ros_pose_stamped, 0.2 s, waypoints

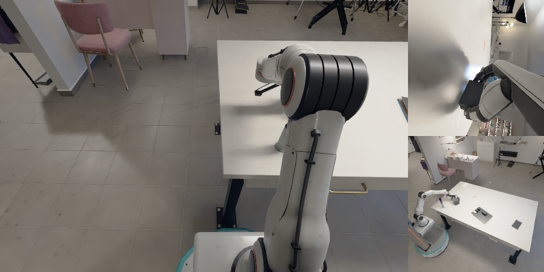R 632 -309 47, -48 -67 -57, 81 -59 0, 80, tips 22 15 177, 34 116 178, 9 116 178, -14 60 80, -31 59 72. Base. Head 0 50. Camera 19 156 592, 64 0 -77, 0 -100 0
pose: {position: {x: 0.6318, y: -0.3093, z: 0.0467}, orientation: {x: 0.789, y: 0.402, z: -0.414, w: 0.212}}
gripper: {position: 0.0795}
thumb: {thumb_x: 0.0217, thumb_y: 0.0154, thumb_z: 0.1768}
index: {index_x: 0.0338, index_y: 0.1163, index_z: 0.1780}
middle: {middle_x: 0.0091, middle_y: 0.1161, middle_z: 0.1777}
ring: {ring_x: -0.0145, ring_y: 0.0605, ring_z: 0.0798}
little: {little_x: -0.0309, little_y: 0.0590, little_z: 0.0722}
base: {forward: 0.0000, left: 0.0000, turn_left: 0.000}
head: {pan: 0.000, tilt: 0.874}

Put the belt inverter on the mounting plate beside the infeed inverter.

pose: {position: {x: 0.6317, y: -0.3091, z: 0.0690}, orientation: {x: 0.809, y: 0.411, z: -0.374, w: 0.192}}
gripper: {position: 0.0650}
thumb: {thumb_x: 0.0234, thumb_y: 0.0502, thumb_z: 0.1717}
index: {index_x: 0.0325, index_y: 0.0985, index_z: 0.1762}
middle: {middle_x: 0.0081, middle_y: 0.0995, middle_z: 0.1749}
ring: {ring_x: -0.0148, ring_y: 0.0605, ring_z: 0.0799}
little: {little_x: -0.0303, little_y: 0.0590, little_z: 0.0721}
base: {forward: 0.0000, left: 0.0003, turn_left: 0.000}
